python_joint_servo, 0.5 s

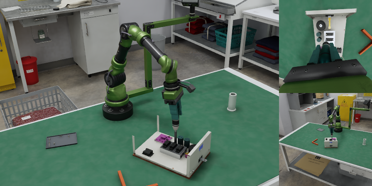R joints -18 22 -13 88 -10 75 125, 462 79 204, 12 10 -99, 58 -81 -1, 30. Camera 1417 -569 905, -79 40 -46, 47 88 -4
arm.servo_j([-0.309, 0.379, -0.231, 1.535, -0.181, 1.317, 2.178])
arm.gripper.move(0.030)

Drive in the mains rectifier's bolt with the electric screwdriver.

arm.servo_j([-0.311, 0.379, -0.231, 1.547, -0.176, 1.298, 2.184])
arm.gripper.move(0.000)
